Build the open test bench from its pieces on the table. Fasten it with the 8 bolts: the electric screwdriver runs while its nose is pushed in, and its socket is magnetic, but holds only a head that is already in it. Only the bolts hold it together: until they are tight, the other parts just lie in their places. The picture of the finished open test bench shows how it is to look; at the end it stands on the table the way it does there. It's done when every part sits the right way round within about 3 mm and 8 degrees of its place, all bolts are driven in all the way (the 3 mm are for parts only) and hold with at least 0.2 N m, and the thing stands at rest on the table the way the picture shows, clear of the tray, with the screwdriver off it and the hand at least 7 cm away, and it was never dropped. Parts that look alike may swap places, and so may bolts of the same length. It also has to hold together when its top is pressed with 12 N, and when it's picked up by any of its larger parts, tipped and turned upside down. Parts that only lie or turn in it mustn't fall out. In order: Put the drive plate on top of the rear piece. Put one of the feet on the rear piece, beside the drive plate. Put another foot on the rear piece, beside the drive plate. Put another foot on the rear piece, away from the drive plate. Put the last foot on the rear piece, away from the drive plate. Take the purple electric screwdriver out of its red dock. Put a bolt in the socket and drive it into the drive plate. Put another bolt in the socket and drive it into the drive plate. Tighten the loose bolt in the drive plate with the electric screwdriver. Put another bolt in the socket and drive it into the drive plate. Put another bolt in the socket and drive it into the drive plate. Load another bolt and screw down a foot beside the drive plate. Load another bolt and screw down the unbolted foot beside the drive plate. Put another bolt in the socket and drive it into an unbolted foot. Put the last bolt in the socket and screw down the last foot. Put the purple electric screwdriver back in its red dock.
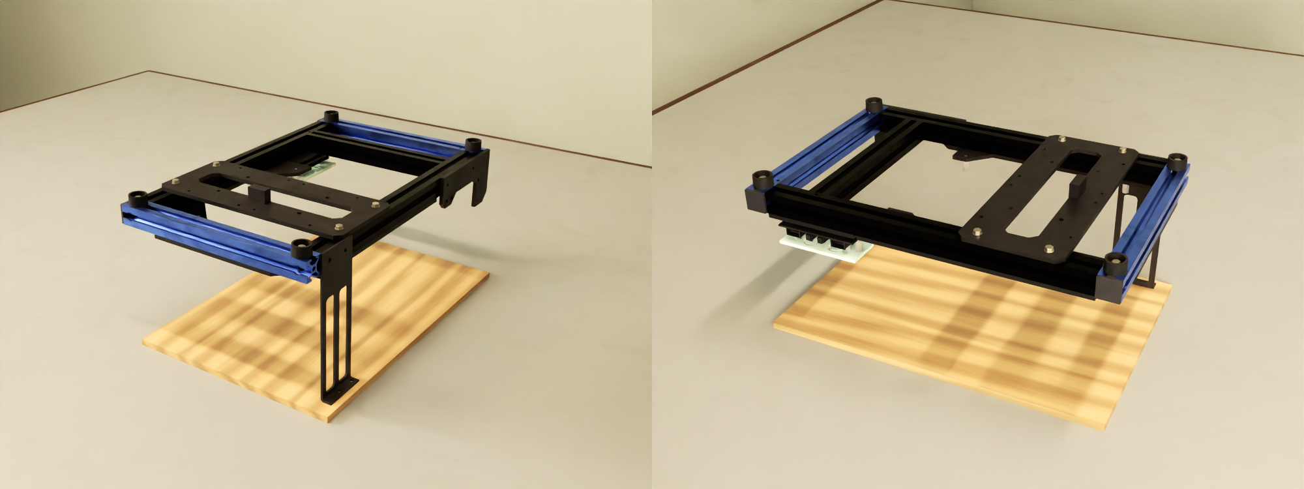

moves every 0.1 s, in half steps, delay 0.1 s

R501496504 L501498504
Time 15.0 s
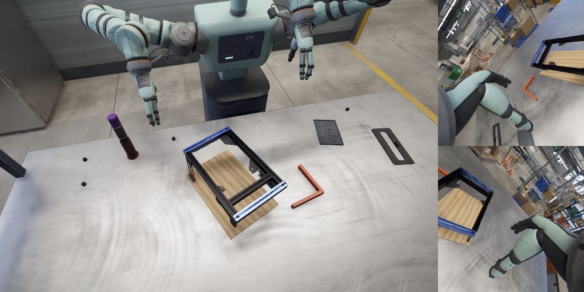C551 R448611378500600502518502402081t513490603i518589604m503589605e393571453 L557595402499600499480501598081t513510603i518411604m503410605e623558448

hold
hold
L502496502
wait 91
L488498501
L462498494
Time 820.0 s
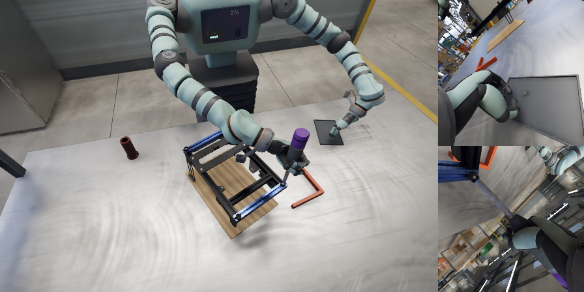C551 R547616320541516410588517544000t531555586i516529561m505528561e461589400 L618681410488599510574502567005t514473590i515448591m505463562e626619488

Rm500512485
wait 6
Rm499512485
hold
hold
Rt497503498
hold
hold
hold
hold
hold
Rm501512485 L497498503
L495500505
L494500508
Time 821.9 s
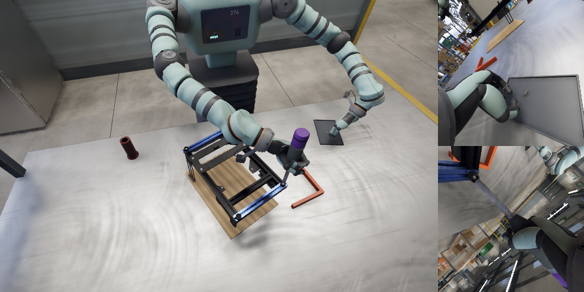C551 R547616320541516410588517544000t530555585i516529561m505528561e461589400 L618681410488599510574502567005t514473590i515448591m505463562e626619488

L494500508
L492502508500498500500
Rt498503498 L492504508
L492504510
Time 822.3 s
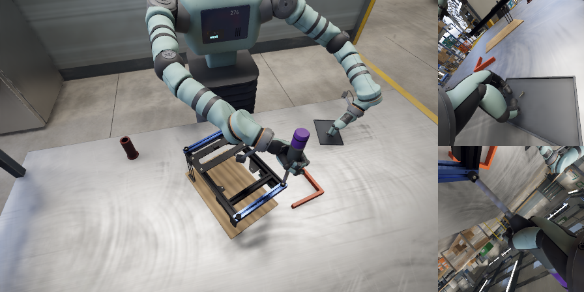C551 R547616320541516410588517544000t530555585i516529561m505528561e461589400 L617683411488599510573502568005t514473590i515448591m505463562e626619489

L492502510
Rm500512485 L494504508
L494504508
Rt499503499 L495506505
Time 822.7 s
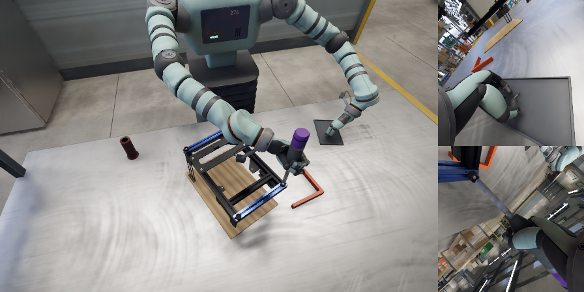C551 R547616320541516410588517544000t530555585i516529561m505528561e461589400 L616684413488599510573502568005t514473590i515448591m505463562e626620490

L497506503
Rm499512485 L497504503
Ri502509485 L498502502500498498500
L498504502
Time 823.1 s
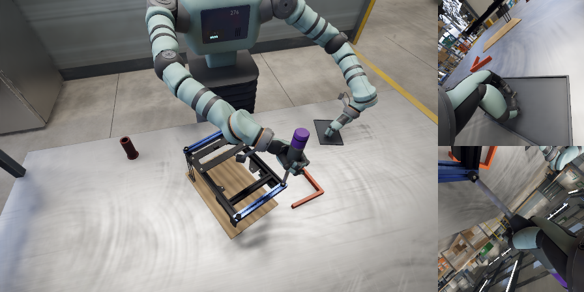C551 R547616320541516410588517544000t531555586i516529561m504528561e461589400 L616686413488599510573502568005t514473590i515448591m505463562e625621491

L498496502500500500500t500501501i500500501
hold
L498496500
hold
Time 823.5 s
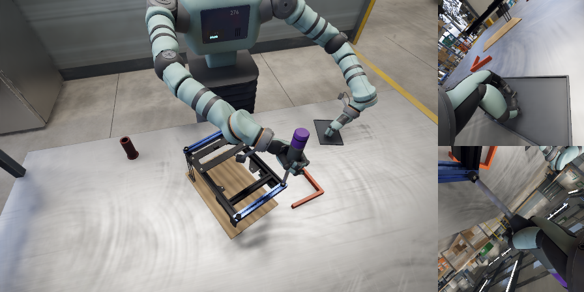C551 R547616320541516410588517544000t531555586i516529561m504528561e461589400 L616686413488599510573502568005t515473590i515448592m505463562e625621491

Lt500501501
Rm501512485
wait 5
Li499499500
hold
Li500501500
Rm499511485 L497498503t500499500
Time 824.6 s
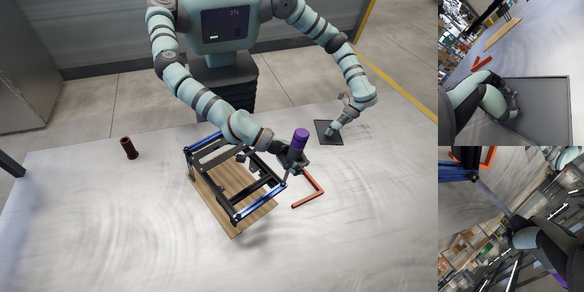C551 R547616320541516410588517544000t531555586i516529561m505528561e461589400 L616686413488599510573502568006t515473590i515447592m505463562e625621491

L495502503t501497498i501504498m500500499
Lt501494497i501506497m500500497
L497502503
Rt498504498 Lt500496499m500500497
Li500502500m500500497
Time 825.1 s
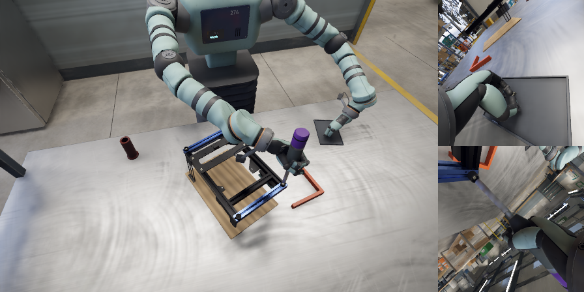C551 R547616320541516410588517544000t531555586i516529561m504527561e461589400 L615686413488599510573502568000t515469588i516453589m505463560e625621491

Lt500498500i500502500
Lt500498501m500500497
Li500502500
Rm500512485 Lt500497500i500503500m500500498
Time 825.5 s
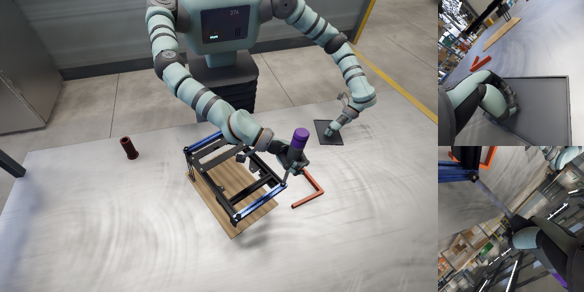C551 R547616320541516410588517544000t531555586i516529561m504527561e461589400 L615687413488599510573502568000t515467588i516454589m505463557e625621491

Lm500500498
Rt497503498 Lt500497499
Lt500496499i500504499m500499498
Rm501512485
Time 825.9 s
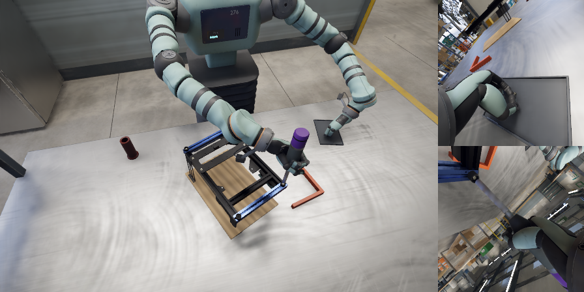C551 R547616320541516410588517544000t531555586i516529561m504527561e461589400 L615686413488599510573502568000t515466588i516455590m505463554e625621491

hold
Li501504498
hold
hold
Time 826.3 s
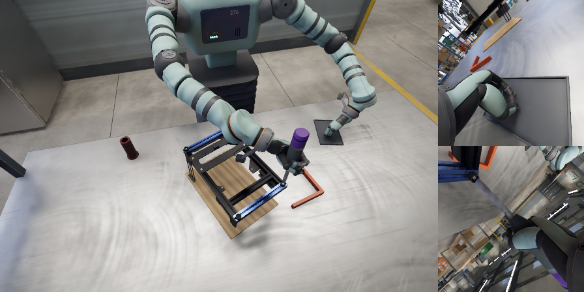C551 R547616320541516410588517544000t530555585i516529561m505527561e461589400 L615686413488599510573502568000t515466589i516455590m505462553e625621491

hold
Rm500512485
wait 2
Rm499512485
L498494502t500497499i500503499
L498482502t500498499i500502499
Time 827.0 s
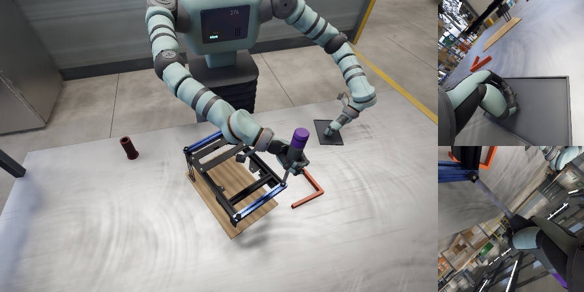C551 R547616320541516410588517544000t530555585i516529561m504527561e461589400 L615686413488599510573502568000t515466589i516455590m505462553e625621491

L498476500
Rt498503499 Lt500499499i500501499m500500501
Lt500498499i500502499
Lt500498500
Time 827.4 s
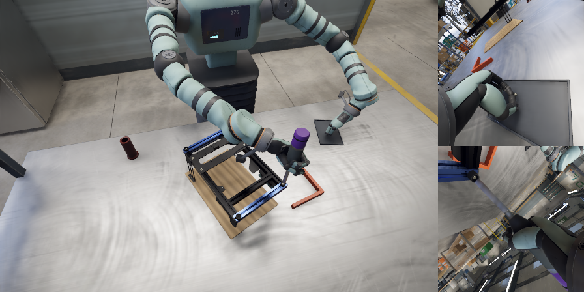C551 R547616320541516410588517544000t530555585i516529561m504527561e461589400 L615684413488599510573502568000t515466589i516455590m505462553e626620491

Li500502500m500500501
Lm500500502
Rm500512485
Rt498504498
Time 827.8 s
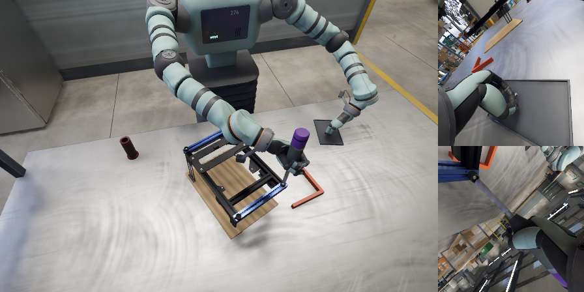C551 R547616320541516410588517544000t530555586i516529561m504527561e461589400 L615684413488599510573502568000t515466590i516455591m505462555e626620491

R495490505 L496490501500496502500
R495486503 L496484499500492502500
R495482505m501512485 L493482495501486504500m500501501
R494478508502500500500 L486484493504478507500
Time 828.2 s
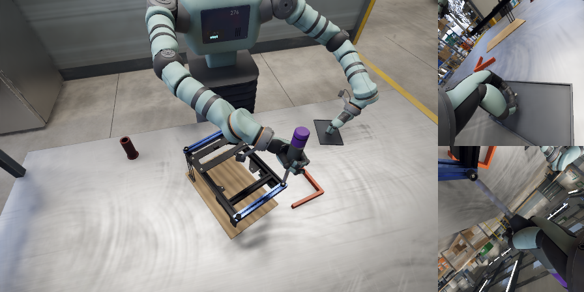C551 R547615320541516410588517544000t530555586i516529561m504527561e460588400 L615682413486599510570502571000t515466590i516455591m505462555e626619492

R488474511501500496500 L481482490502474510500
R483472516503498493500 L477480487503472512500
R472474523504498489500t498504497 L474478485503472512500
R465476528505498485500 L470476484500472510500
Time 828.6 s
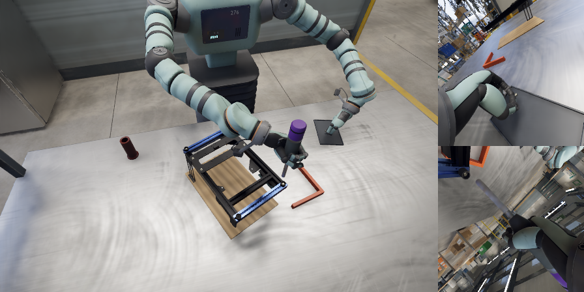C551 R545610322543515411589513544000t531555586i516529561m505527561e455585399 L610678410477597509554505584000t515466590i516455591m505463556e627618494

R459478536506498482500 L465476481500472510500
R456480541508496480500m499512485 L463476480498472511500
R452484543507496478500 L456474477498472511500
R452488543507496478500 L452474476499472513500
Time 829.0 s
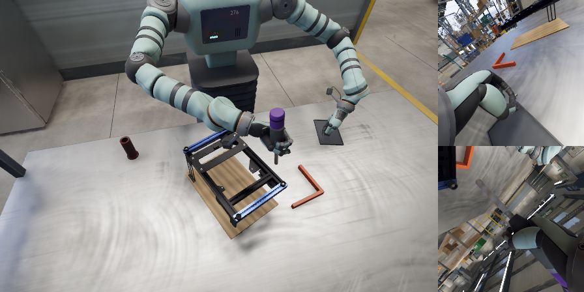C551 R536607330546514412589498546000t530555585i516529561m505527561e440589398 L602674405468595503534508594000t515466590i516455591m505463556e628618495

R452490543507496478500 L448472477498472511500
R450492544507496476500 L446470477496472511500
R450494544505496476500 L442472480496474511500
R450494542505498478500t499503499 L438472481496474511500
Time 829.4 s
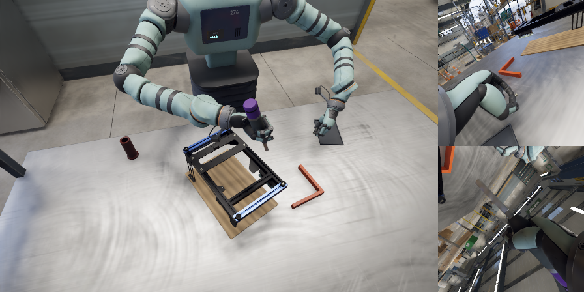C551 R526606339550510414586481548000t530555585i516529561m504527561e425600403 L591668399460592494513511599000t515466590i516455591m505463556e628617494

R450496542507498478500 L433472484496474509500
R452498543507496476500 L432474489496474509500
R452500543507496476500 L433474493496474509500
R452502543507498476500m500512485 L432474497494474510500
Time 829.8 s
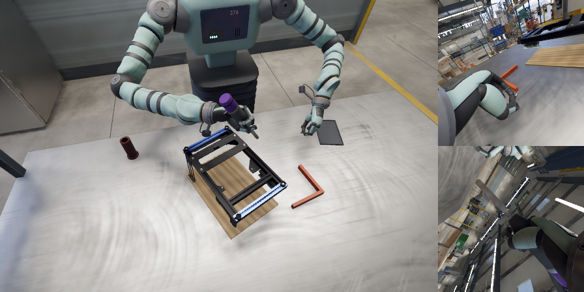C551 R515607349553506415580465548000t531555586i516529561m504527561e415613412 L576663396456588484492514599000t515466590i516455591m505463556e624624493

R452504543505498476500t498503498 L431476501494474508500
R452504543505498478500 L429478504495476507500
R452506542507498478500 L428478508495476507500
R452508542507496478500 L429480512493478506500
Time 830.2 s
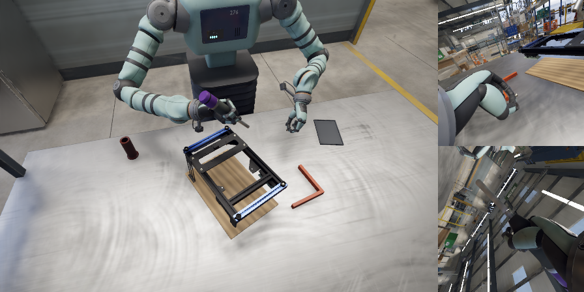C551 R505608358555501416572450547000t531555585i516529561m504527561e408626425 L560658395454585472473517595000t515466590i516455591m505463556e612638492

R454510541505496476500 L430482516493480506500
R456510543505498476500m501512485 L430482518495482505500
R456510543507498478500 L431484522497486503500
R456512541507498478500 L431484524497490503500i500502499
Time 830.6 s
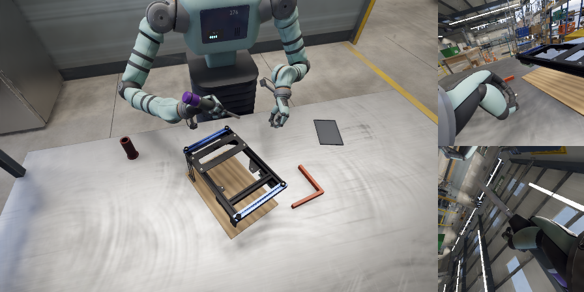C551 R495611367557495418561436546000t531555585i516529561m505527561e405636439 L544654398456581462458519589000t515465590i516455591m505463556e594650493

R455516539505498478500 L432484525
R458518540505498478500m500512485 L432484525
R458520540507498478500 L434486525
R460520540508498480500t497503499 L432486525e457508489
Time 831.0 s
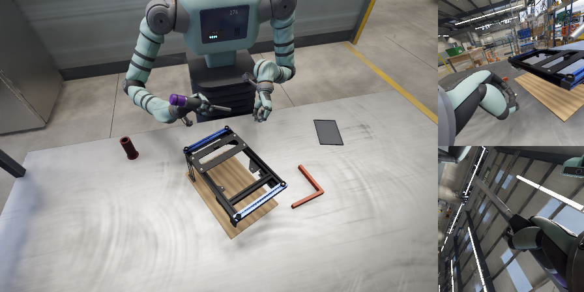C551 R486615376557490418549425544000t531555585i516529561m505527561e404643454 L529652403457581460455520587000t515465590i516456591m505463556e578656493

R466522538506498482500 L431486522e475500471
R473522535504498483500m499512485 L432486517e481498461
R484518530503498487500 L437488512e470498468
R495516526504500491500 L446488506
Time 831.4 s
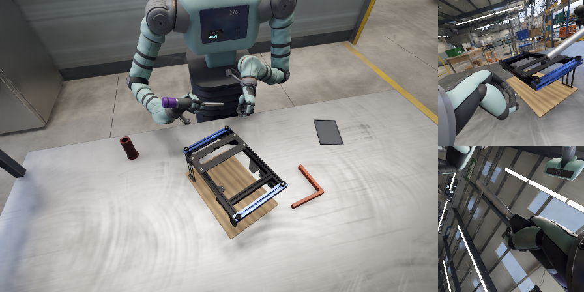C551 R479621384557485419538417541000t531555586i516529561m505527561e404646467 L514649407457581460455520587000t515465590i516456591m505463556e571657488

R504512520503500493500 L457486501
R509506514t498503498 L469488499
R510502510 L481492498
R510500506 L489492498
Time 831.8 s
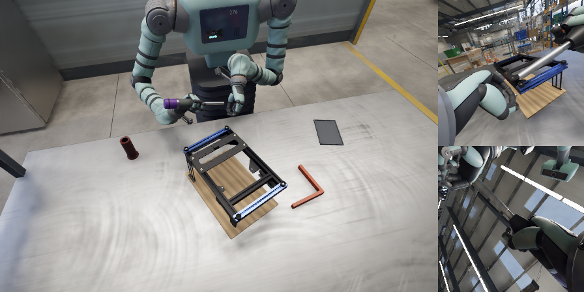C551 R479624387556484419534415540000t531555586i516529561m504527561e406648472 L505647407457581460455519587000t515465590i516456591m505463556e562657485

L496494499
Rm500512486
R503496503
hold
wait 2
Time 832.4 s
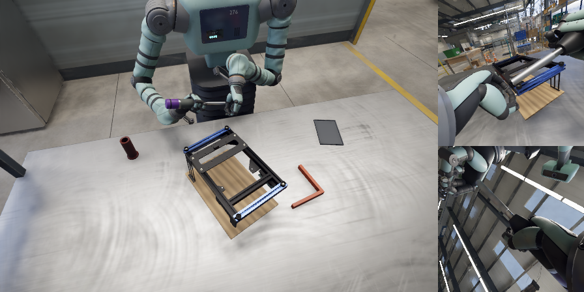C551 R480624387556484419534415540000t531555585i516529561m504527561e406649472 L504647406456581460456519587000t515465590i516456591m505463556e560656484

hold
Lt501498499
hold
hold
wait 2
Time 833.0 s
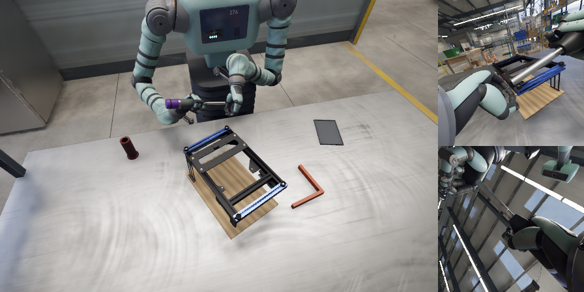C551 R480624387556484419534415540000t531555585i516529561m504527561e406649472 L504647406456581460456519587000t515465590i516456591m505463556e560656484

hold
hold
hold
hold
hold
Lt500498499
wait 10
Ri502509486
Rm501512486
hold
hold
Rm500512486
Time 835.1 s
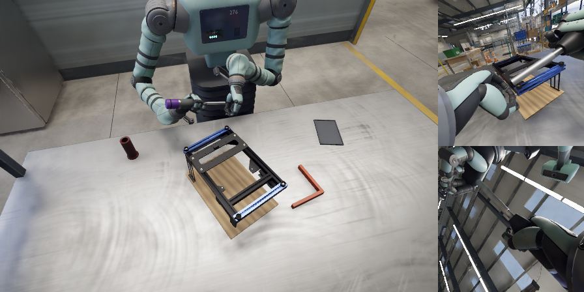C551 R480624387556484419534415540000t531555585i516529561m505527561e406649472 L504647406456581460456519587000t515465590i516456591m505463556e560656484

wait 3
R500500500m499512486
R499512494504500501500
R500524490507502503500
R499526488507502505500
R497526488507502505500
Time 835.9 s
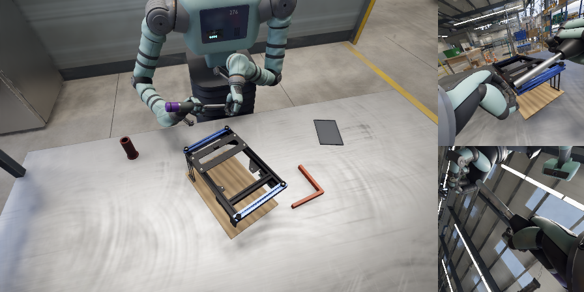C551 R480627386556486418534414538000t531555585i516529561m504527561e407649472 L504647406456581460456519587000t515465590i516456591m505463556e560656484

R497528486507502505500
R497524488505502503500
R499510496
R500500502502502502500
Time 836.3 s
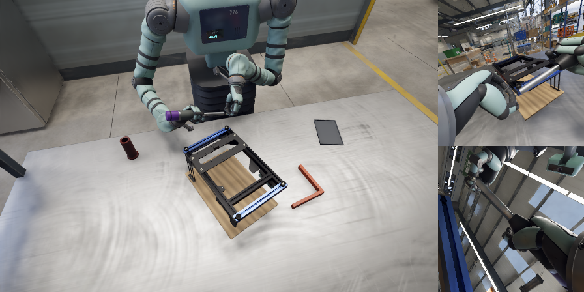C551 R479634383555490417536413534000t531555585i516529561m504527561e408649470 L504647406456581460456519587000t515465590i516456591m505463556e560656484

Rm500512486
hold
Ri502509485
hold
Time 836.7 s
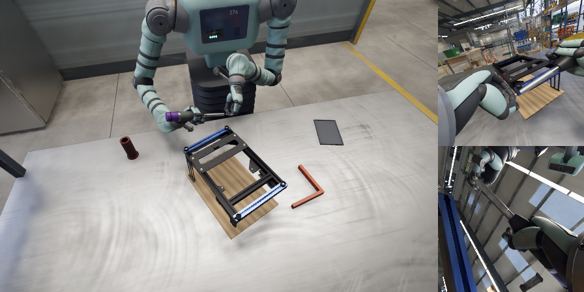C551 R479635382554491417537413533000t531555585i516529561m505527561e408649471 L504647406456581460456519587000t515465590i516456591m505463556e560656484

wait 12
R505496503
R509496504
R511498504
R509498504
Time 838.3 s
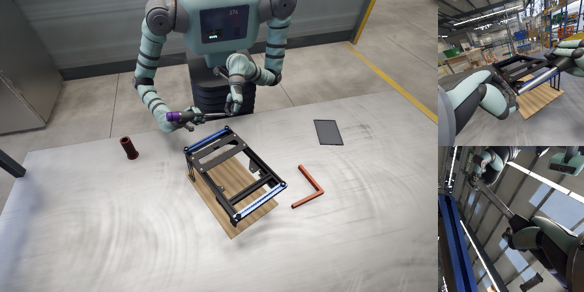C551 R480635383554491417537413533000t531555585i516529561m505527561e408650471 L504647406456581460456519587000t515465590i516456591m505463556e560656484

hold
R505496505t499502498
hold
R505498503
